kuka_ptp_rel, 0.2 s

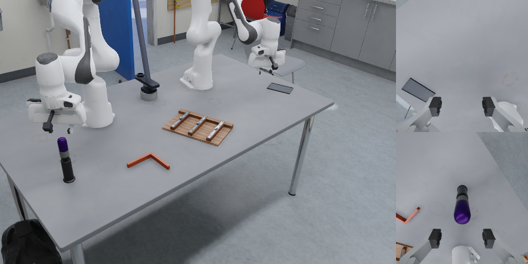R joints -35 -7 -8 142 -1 43 0, 401 -682 239, 3 -2 -100, -68 -73 0, 60. L joints -10 -11 -1 151 0 41 -36, 472 441 214, 0 0 -100, -42 -91 0, 60. Camera 1582 -1088 986, -61 58 -54, 67 74 4

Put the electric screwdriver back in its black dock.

END
